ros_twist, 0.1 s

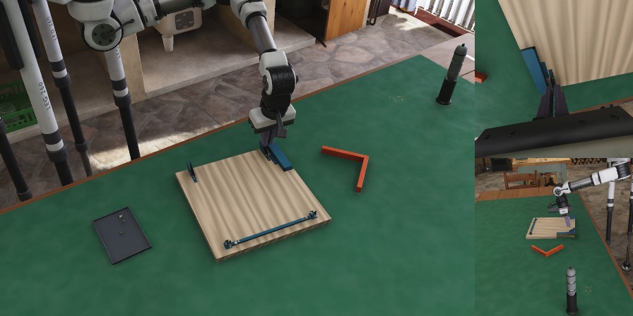R 710 56 75, -16 14 -98, -64 -77 -1, 6. Base. Camera 1086 -852 896, -34 66 -67, 89 46 0

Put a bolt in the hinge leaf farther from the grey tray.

twist: {linear: {x: 0.004, y: -0.003, z: -0.047}, angular: {x: 0.00, y: 0.00, z: 0.00}}
gripper: {position: 0.007}
cmd_vel: {linear: {x: 0.000, y: 0.000}, angular: {z: 0.00}}
